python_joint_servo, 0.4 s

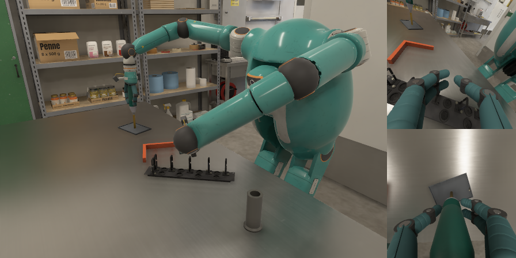R joints 86 94 -91 81 -73 68 -87, 458 -548 900, 4 1 -100, 0 -100 -1, 35, tips 0 -27 145, 12 25 146, -12 26 146. L joints 93 37 -105 65 -8 68 168, 439 -11 865, -52 -71 -47, -85 47 23, 8, tips 0 13 146, 12 -12 147, -12 -12 147. Torso joints 461. Base. Camera 889 732 1259, -48 -80 -36, -85 52 -2
right.servo_j([1.493, 1.646, -1.581, 1.416, -1.280, 1.191, -1.527])
right.gripper.move(0.035)
right.move_thumb(0.000, -0.027, 0.145)
right.move_index(0.012, 0.025, 0.146)
right.move_middle(-0.012, 0.026, 0.146)
left.servo_j([1.631, 0.649, -1.836, 1.136, -0.146, 1.195, 2.933])
left.gripper.move(0.008)
left.move_thumb(0.000, 0.013, 0.146)
left.move_index(0.012, -0.012, 0.147)
left.move_middle(-0.012, -0.012, 0.147)
torso.move(0.461)
base.move(0.000, 0.000, 0.000)

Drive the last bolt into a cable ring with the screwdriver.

right.servo_j([1.496, 1.633, -1.580, 1.396, -1.271, 1.220, -1.535])
right.gripper.move(0.036)
right.move_index(0.012, 0.027, 0.146)
